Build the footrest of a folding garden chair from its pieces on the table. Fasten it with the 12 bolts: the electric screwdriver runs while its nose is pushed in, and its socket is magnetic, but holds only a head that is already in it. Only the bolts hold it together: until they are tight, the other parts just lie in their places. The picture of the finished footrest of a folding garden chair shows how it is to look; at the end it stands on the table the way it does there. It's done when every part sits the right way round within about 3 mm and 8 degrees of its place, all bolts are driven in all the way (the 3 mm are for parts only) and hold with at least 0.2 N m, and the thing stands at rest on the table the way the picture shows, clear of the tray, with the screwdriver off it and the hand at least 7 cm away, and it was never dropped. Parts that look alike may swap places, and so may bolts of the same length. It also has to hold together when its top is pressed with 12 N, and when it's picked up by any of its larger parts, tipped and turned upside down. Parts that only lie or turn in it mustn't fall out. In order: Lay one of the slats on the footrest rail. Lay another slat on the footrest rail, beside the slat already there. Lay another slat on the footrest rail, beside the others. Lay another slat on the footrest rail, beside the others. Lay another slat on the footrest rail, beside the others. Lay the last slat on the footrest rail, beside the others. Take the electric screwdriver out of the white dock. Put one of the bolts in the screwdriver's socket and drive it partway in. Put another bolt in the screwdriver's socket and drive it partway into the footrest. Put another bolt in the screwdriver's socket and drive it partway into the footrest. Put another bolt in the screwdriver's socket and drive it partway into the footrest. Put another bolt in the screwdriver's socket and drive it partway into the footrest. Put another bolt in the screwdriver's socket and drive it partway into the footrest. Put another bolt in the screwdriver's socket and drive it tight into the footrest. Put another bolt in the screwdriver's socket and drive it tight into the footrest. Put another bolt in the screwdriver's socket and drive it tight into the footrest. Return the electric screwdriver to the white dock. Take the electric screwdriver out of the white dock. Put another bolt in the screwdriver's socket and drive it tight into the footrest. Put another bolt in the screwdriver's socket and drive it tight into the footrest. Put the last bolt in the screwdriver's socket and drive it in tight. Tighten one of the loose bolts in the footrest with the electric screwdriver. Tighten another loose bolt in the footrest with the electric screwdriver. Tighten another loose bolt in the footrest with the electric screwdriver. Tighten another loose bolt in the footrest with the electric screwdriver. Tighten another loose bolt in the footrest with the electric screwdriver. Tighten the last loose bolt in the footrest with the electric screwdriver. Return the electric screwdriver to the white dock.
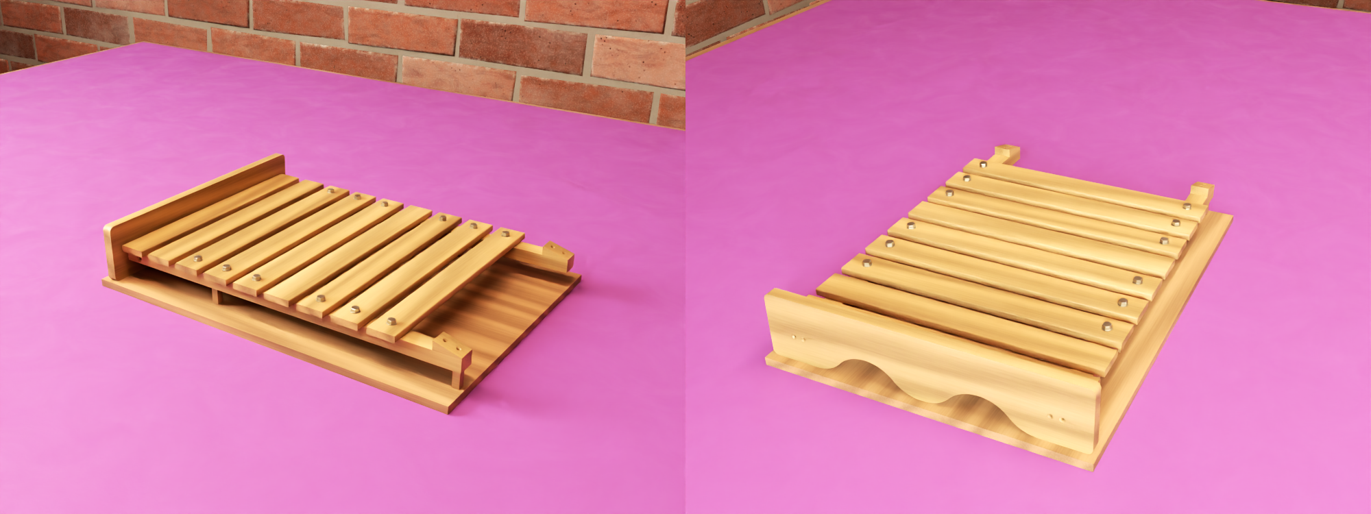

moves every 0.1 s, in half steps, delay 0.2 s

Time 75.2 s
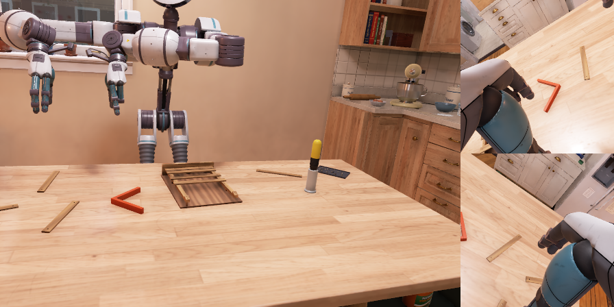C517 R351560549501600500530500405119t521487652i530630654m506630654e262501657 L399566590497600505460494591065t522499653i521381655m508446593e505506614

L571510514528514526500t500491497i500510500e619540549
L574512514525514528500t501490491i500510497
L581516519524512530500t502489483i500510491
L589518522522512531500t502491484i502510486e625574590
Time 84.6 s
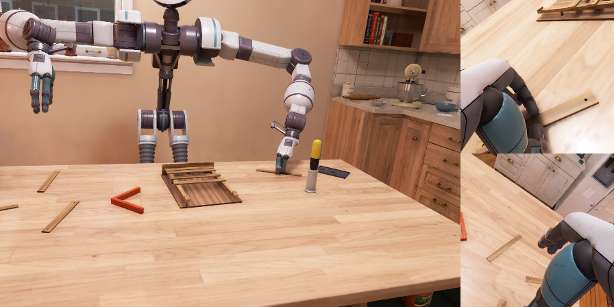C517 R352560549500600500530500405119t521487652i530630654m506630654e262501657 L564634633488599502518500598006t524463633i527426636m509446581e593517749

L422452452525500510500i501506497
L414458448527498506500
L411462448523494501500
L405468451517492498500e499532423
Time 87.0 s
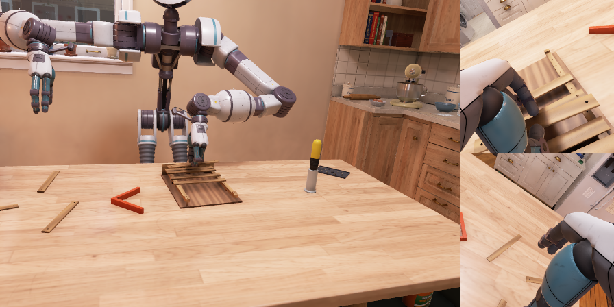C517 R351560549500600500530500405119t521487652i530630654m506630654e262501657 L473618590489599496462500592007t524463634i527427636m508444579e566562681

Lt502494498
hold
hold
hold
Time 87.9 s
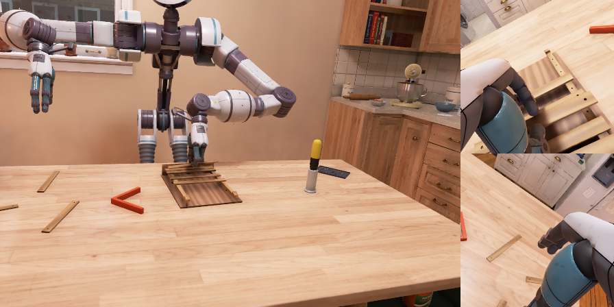C517 R351560549500600500530500405119t521487652i530630654m506630654e262501657 L473618590489599495462500592007t525463634i527427636m508444579e566562681

hold
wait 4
L501510501498498504500
L501520501495496510500
L503528503495496512500
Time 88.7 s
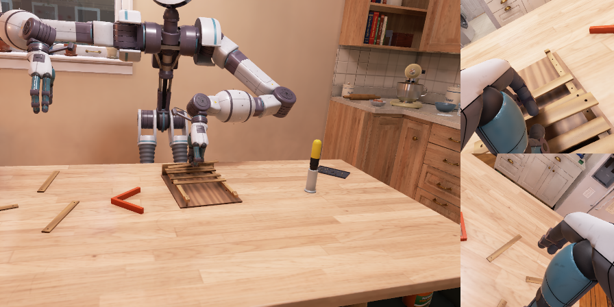C517 R351560549500600500530500405119t521487652i530630654m506630654e262501657 L473618590489599495462500592007t524463634i527427636m508444579e566563682

L503526500495496510500
L501524499497496505500e503506513
L501518499498498504500
L501514499
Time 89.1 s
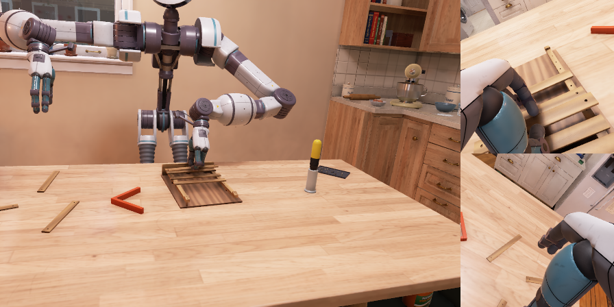C517 R352560549500600500530500405119t521487652i530630654m506630654e262501657 L473623590482598492459500591007t524463634i527427636m508444579e567565686

L501514501
hold
Lt501495498i501504498
Lt500498499i500502499
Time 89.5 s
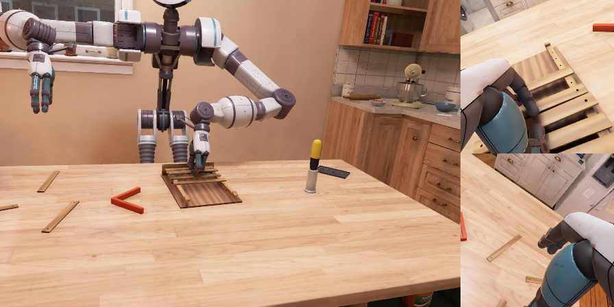C517 R351560549500600500530500405119t521487652i530630654m506630654e262501657 L473626590481598492459500591007t524463634i527427636m508444579e567566687

Lt500501500i500499500
hold
Lt500502500
Lt500503500i499495500m500501503
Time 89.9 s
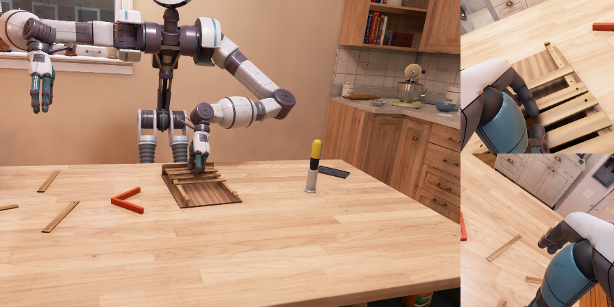C517 R351560549500600500530500405119t521487652i530630654m506630654e262501657 L473626590481598492459500591007t524463634i527426636m508444579e567566687

Lt500505500i499492500m500501508
Lt500506500i499490500m500502509
Lt500503500i499493500m500501509
Lm500500506
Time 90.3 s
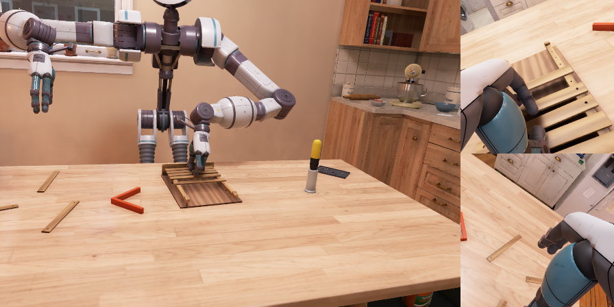C517 R351560549500600500530500405119t521487652i530630654m506630654e262501657 L473626590481598492459500591014t524467634i526420636m508445584e567566687

Lt500499500m500499504
Lm500499503
hold
Lm500500501
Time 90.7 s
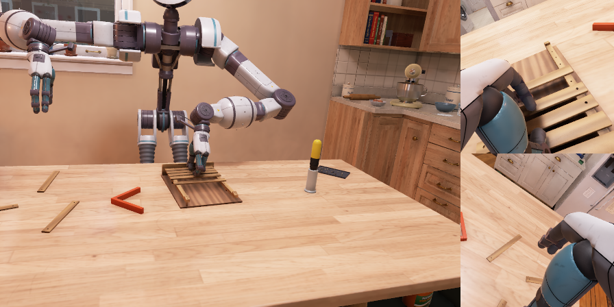C517 R351560549500600500530500405119t521487652i530630654m506630654e262501657 L473626590481598492459500591018t524469634i525415636m508446592e567566687

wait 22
Ri499500500m500492500
Ri496500500m500460493
Ri493500499m501433467
Ri493500499m502437445
Rm504465452
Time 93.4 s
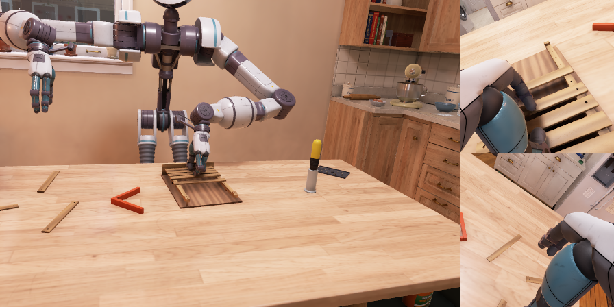C517 R351560549500600500530500405110t521486652i528629653m505605652e262501657 L473626590481598492459500591018t524469634i525415636m508445593e567566687

Rm502489473
Rm500497491
Rm500499494
hold
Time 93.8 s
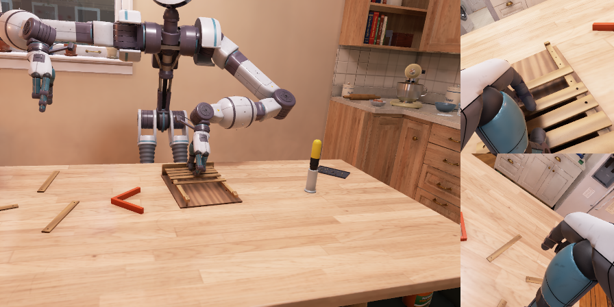C517 R351560549500600500530500405085t521486652i522629653m508555598e262501657 L473626590481598492459500591018t524469634i525415636m508445593e567566687

hold
Rm500500499
hold
hold
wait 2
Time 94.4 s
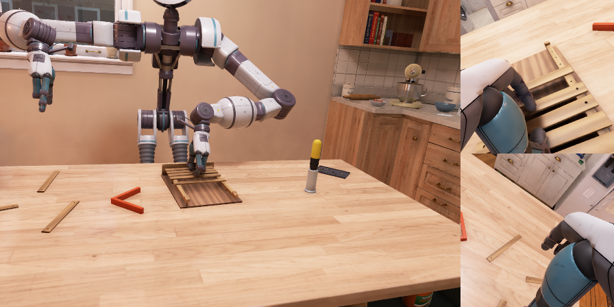C517 R351560549500600500530500405085t521486652i522629653m508554593e262501657 L473626590481598492459500591018t524469634i525415636m508445593e567566687

R499498499t500502501i500491502
R495496488500496503500t500506501i500487502 L500494500
R489500475500492506500t500509501i500485501 L499488499
R480520453499484511500t500511501i500488500 L500484497
R470544436498478513500t500511501i500489500 L503482500
R465564424500478508500i500490498 L511468503
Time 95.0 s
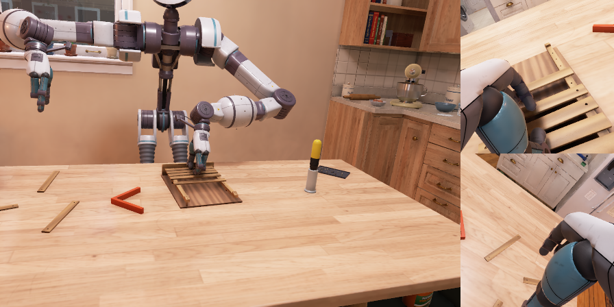C517 R349560545496600499535501407069t522494654i522613654m508554593e263501654 L473624590481598492459500591018t524469634i525415636m508445593e567565687

R463572423500480506500t500504499i500489492 L525452507503498500500e524468506
R465576424501482501500t500506499i502490486 L549434513506494500500
R463580426501484499500t500509499i503491483 L567426518510492502500
R462582427502488496500t500509498i503491488 L579430523511492503500
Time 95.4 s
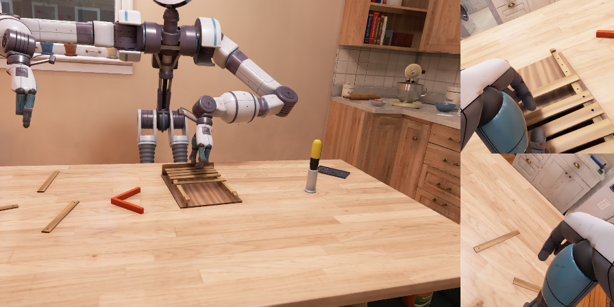C517 R342574529492600499549503413052t522504654i522598647m508554593e268503645 L478615591481598493457499590018t524469634i525415636m508445593e571560688

R464580430502490493500t500509494i501494495 L585434523510492502500e549436543
R466580431503490492500t501510487i500496499 L588440524508492500500
R466582431503490489500t502511482i500496500e539524444 L591440524508494500500
R467586433505492488500t502510486 L592444528508496500500e543434563
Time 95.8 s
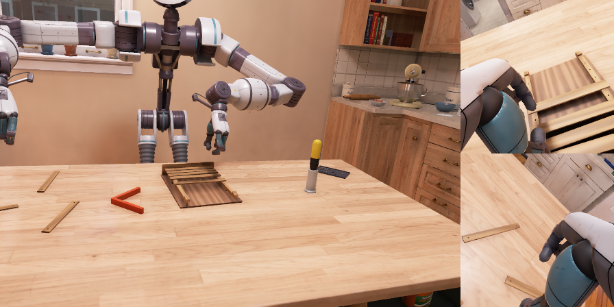C517 R334590516496600502556504418035t522516648i525589635m508554593e274507635 L495602596480598497452493587018t524469634i525415636m508445593e581548697

R468586434504496486500t501510492 L595446531506496500500
R471586443505498485500t500501502i501497499m500500499 L597446531504496499500
R473584457506500486500t500504502i501492498m500500496 L597450531503498497500
R483562472503500492500t501508499i502488495 L592448528503498497500e524436572
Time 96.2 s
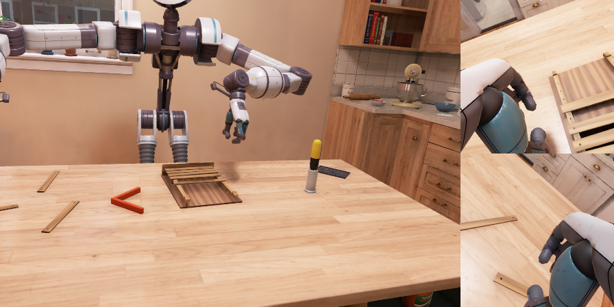C517 R328607503506600506560501420022t524528634i525586635m508554593e284515622 L514591602481598501449489585018t524469634i525415636m508445593e589535711

R492538485t501513495i502488495m500500496 L591450527502498496500
R499514496t500501497i499507502m500500503 L592452528502500496500
R500508503m500500503 L593456532502502496500
L595452531500502494500
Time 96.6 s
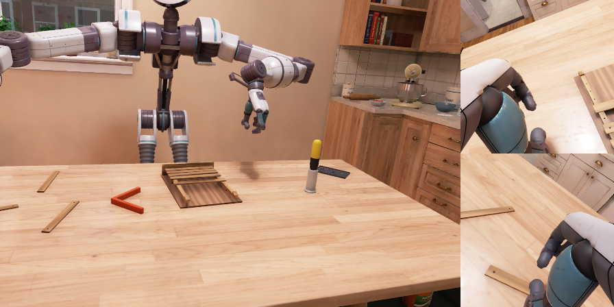C517 R326617499510599508560500420008t525537633i527575631m508554589e289522617 L532581607483599502448490585018t524469634i525415636m508445593e593523725

Rm500500501 L595454528500502494500
Rm500500501 L595456525499504493500
L595460528499506490500
L596458530498508489500
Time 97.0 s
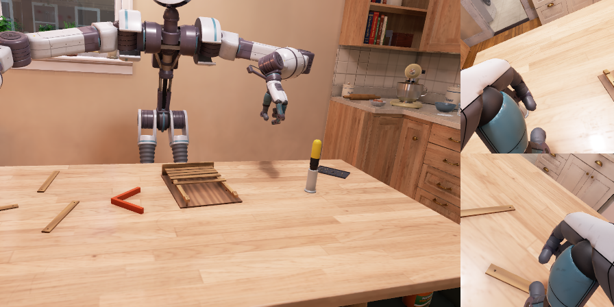C517 R326617499510599507560500420019t524531633i525586635m508554592e289522618 L552572613487599502450492586018t524469634i525415636m508445593e595513740

L593456530498510489500
L588458529497512487500
L576464526498512486500
L556476517
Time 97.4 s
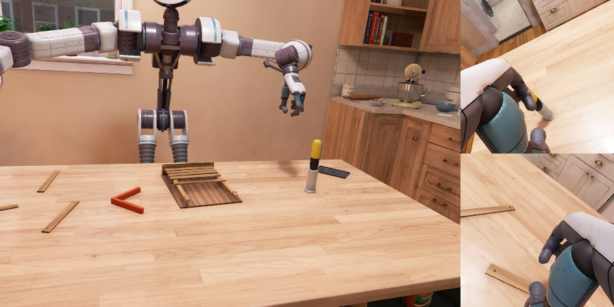C517 R326617499510599507560500420019t524531633i525586635m508554593e289522618 L571563618496600500455498589018t524469634i525415636m508445593e593504753

L535486509499504496500
L517494504
hold
hold
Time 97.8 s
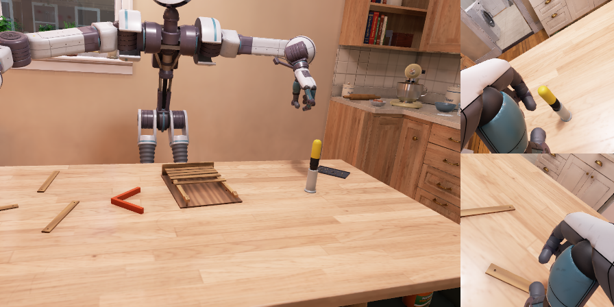C517 R326617499510599507560500420019t524531633i525586635m508554593e289522618 L580559621500600500459501591018t524469634i525415636m508445593e592501758

hold
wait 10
R499502499
R498514494
R497530487
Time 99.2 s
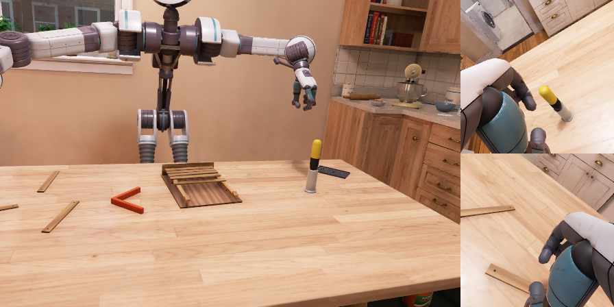C517 R326617499510599507560500420019t524531633i525586635m508554593e289522618 L580559621500600500459501591018t524469634i525415636m508445593e592501758

R496554480
R497566476
R498570486
R498556494
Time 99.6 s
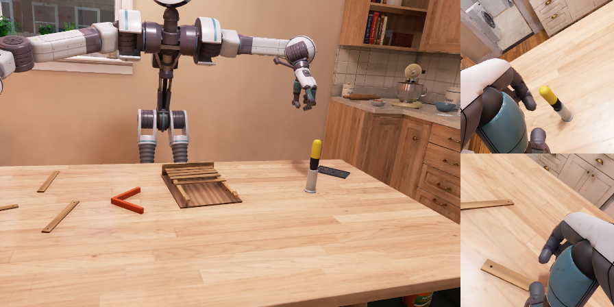C517 R325626496510599508560500420019t524531633i525586635m508554593e296529613 L580559621500600500459501591018t524469634i525415636m508445593e592501758

R496538501
R499522501
R500516500
R500512500
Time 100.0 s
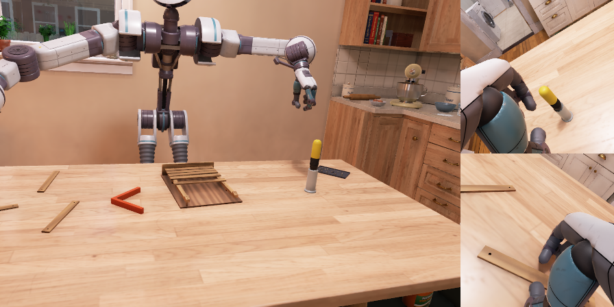C517 R325635495510599507560500420019t524531633i525586635m508554593e300534612 L579559621500600500459501591018t524469634i525415636m508445593e592501758

R500508500
R500502500
hold
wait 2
Rt500499501
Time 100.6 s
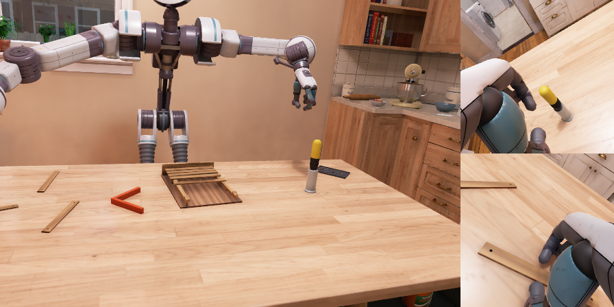C517 R325636495510599507560500420019t524531633i525586635m508554593e301535611 L580559621500600500459501591018t524469634i525415636m508445593e592501758

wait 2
R499500499e499494496
Rt500503500i500497500
Rt500505500i500495500
hold
Ri500495500
Ri501495500
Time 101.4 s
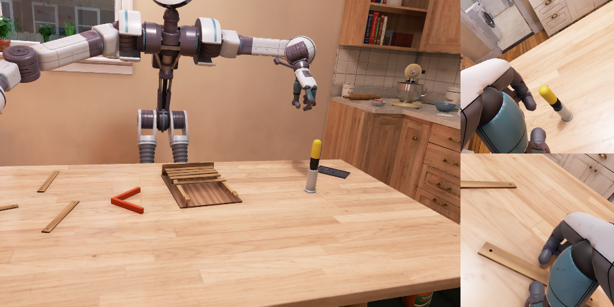C517 R325636495510599507560500420015t524534633i526583635m508554593e300535611 L580559621500600499459501591018t524469634i525415636m508445593e592501758

Rt500501500
Rt500502500i501495500
R500500500t500503500i500495500
Rt500503500
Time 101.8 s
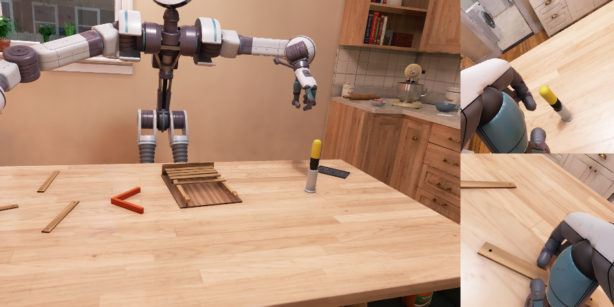C517 R325636495510599507560500420010t524536633i527578635m508554593e300535611 L580559621500600500459501591018t524469634i525415636m508445593e592501758

Rt500503500i500498500
Rt500500499
Rt501502498i501497498m500500497
Rm500499496
Rt501504499i501495498
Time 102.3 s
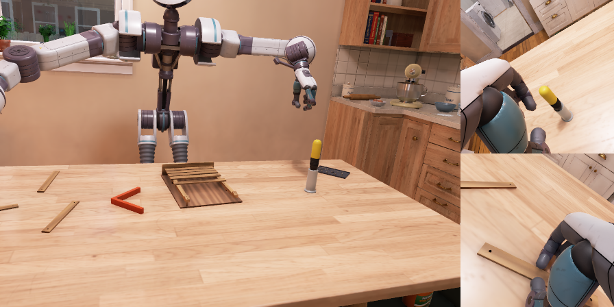C517 R325636495510599507560500420007t524537633i527574635m508554592e300535611 L580559621500600500459501591018t524469634i525415636m508445593e592501758

Rt500505499m500500496
Ri500495498m500500496
Rm500500496
Rm500500496
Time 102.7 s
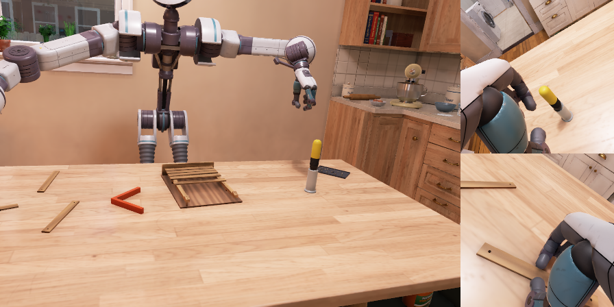C517 R325636495510599507560500420006t524537633i527574635m508554587e300535611 L580559621500600500459501591018t524469634i525415636m508445593e592501758

Rm500500496
Rm500500496
R504494504m500500497
R512484508m500501497
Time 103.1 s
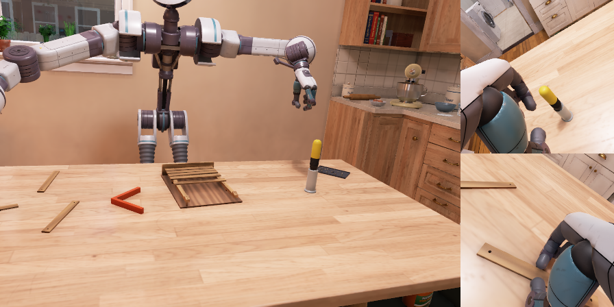C517 R325636495510599507560500420006t524537633i527574635m508554582e300535611 L580559621500600500459501591018t524469634i525415636m508445593e592501758

R532470515507498499500t501506498
R557460525518494500500i501495498m500502498
R577458533527490503500
R590464541529490506500e520462474
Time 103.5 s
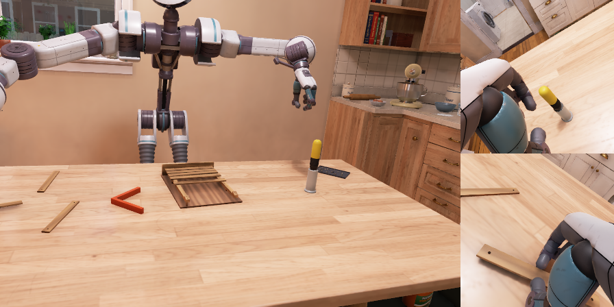C517 R331631498510599513562504421007t524537634i527574635m508555579e298530611 L579559621500600500459501591018t524469634i525415636m508445593e592501758

R597472545531492507500
R599476548526492509500
R600484553523494511500e520472477
R600480553519496512500
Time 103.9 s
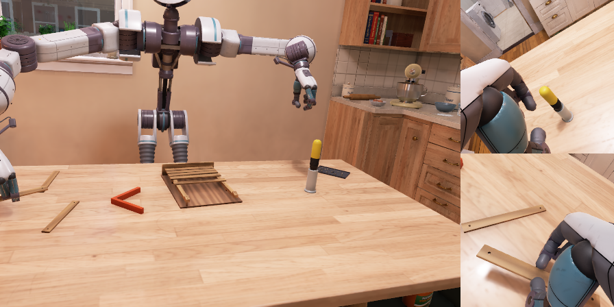C517 R349625507504595532566521428007t524537634i527574636m508556578e302524607 L580560621500600500459500591018t524469634i525415636m508445593e592501758

R600476550516498512500
R600478550512498511500e521474479
R602482551509498510500
R602484554508498512500
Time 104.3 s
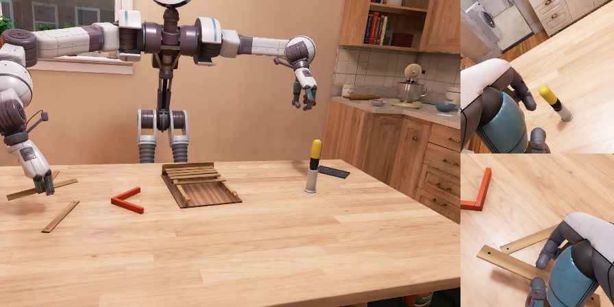C517 R369621518496591542564535432007t524538634i527574636m508556578e305518603 L580559621500600500459501591018t524469634i525415636m508445593e592501758

R600484555505500512500e528474478
R599484554502500511500
R598484552499502511500
R599486554499502511500e535480477
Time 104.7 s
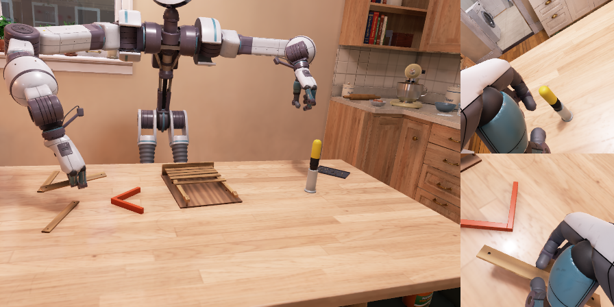C517 R389617529488588545561542433007t524538634i527574636m508556578e310513599 L579559621500600500459501591018t524469634i525415636m508445593e592501758

R599488554498502510500
R599492554497502508500
R597494555494504508500e545482476
R599490554491506505500
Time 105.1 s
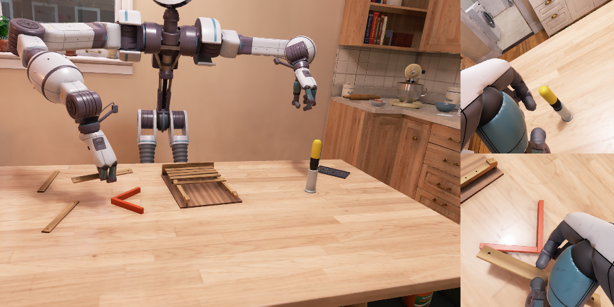C517 R409615539482588544557546432007t524538634i527574636m508556578e317510594 L580560621500600500459500591018t524469634i525415636m508445593e592501758

R600490553490506504500
R600496555487506503500e558490475
R600496555486506502500
R599494557486508499500e559490477
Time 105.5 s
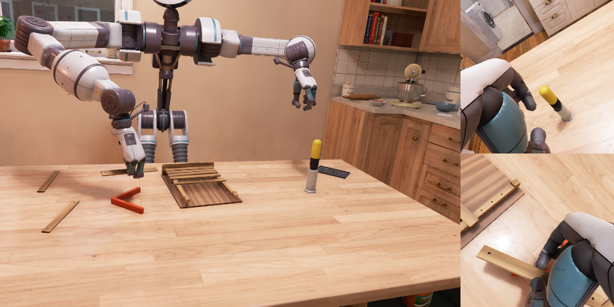C517 R429614549481590539552543426007t524538634i527574636m508556578e328507589 L579559621500600500459500591018t524469634i525415636m508445593e592501758

R593498559485508498500
R593498559482510495500
R593496556479510489500e555512486
R594500558478512485500
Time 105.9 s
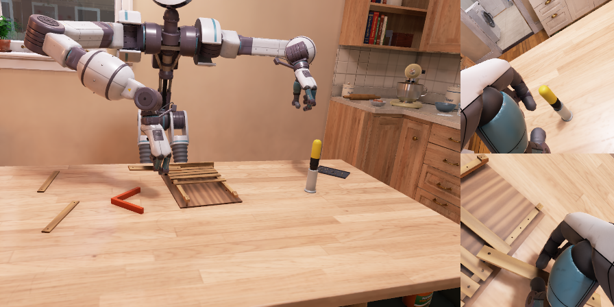C517 R448613560484594529548534419007t524538634i527574636m508556578e339507584 L580560621500600500459500591018t524469634i525415636m508445593e592501758

R592504558477514480500
R587506559477514477500e544548496
R579510553479514473500
R571514544480512472500e532560503
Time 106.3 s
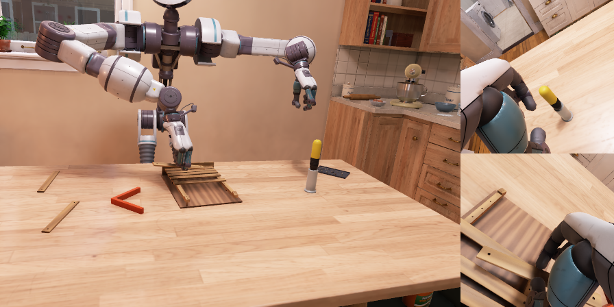C517 R468614571497599515543515411007t524538634i527574636m508556578e349513582 L580560621500600500459500591018t524469634i525415636m508445593e592501758

R553524533487508479500
R537522521494504490500
R518518511
R507508505
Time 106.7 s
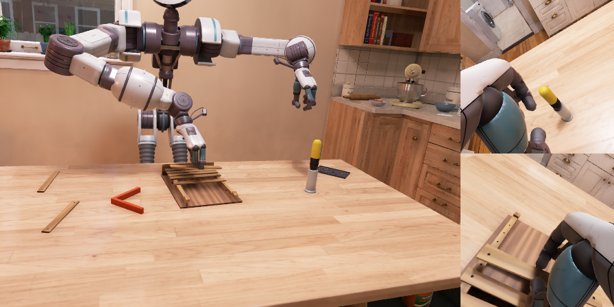C517 R480617577511599505538501408007t524538634i527574635m508556578e356523583 L579559621500600500459501591018t524469634i525415636m508445593e592501758

hold
hold
hold
hold
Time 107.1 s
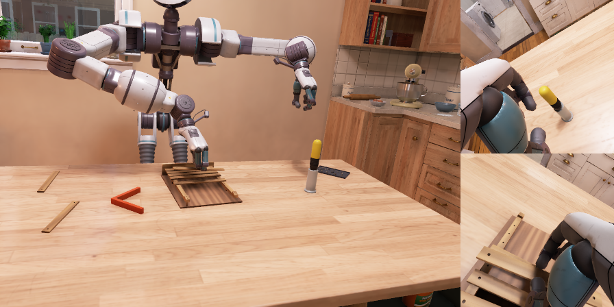C517 R481618578511599505538500408007t524538634i527574635m508556578e356524583 L579559621500600500459501591018t524469634i525415636m508445593e592501758

hold
hold
R500500500
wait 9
R499506499500502497500
R497516497502504493500
R497526497505504490500
R499530496505502490500e485524508
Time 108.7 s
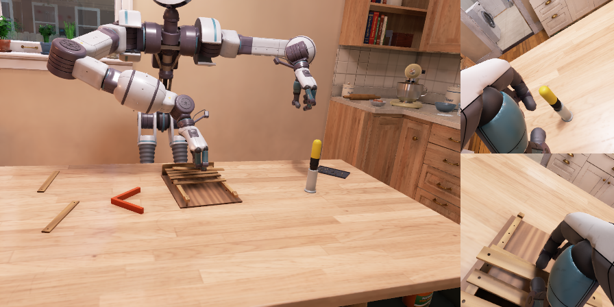C517 R481619577513599505537500407007t524538634i527574635m508556578e355526583 L580559621500600499459501591018t524469634i525415636m508445593e592501758

R500528497503502492500
R500522497
R500516500
R500512500
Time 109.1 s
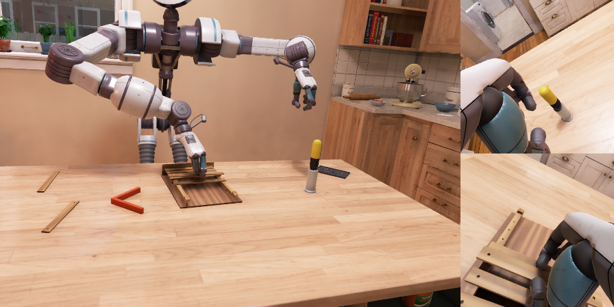C517 R481624577518598508536501407007t524538634i527574635m508556578e353530585 L579559621500600500459501591018t524469634i525415636m508445593e592501758

R500508500
Rt501505498
Rt500502499i500498499
Rt500499500i500501500
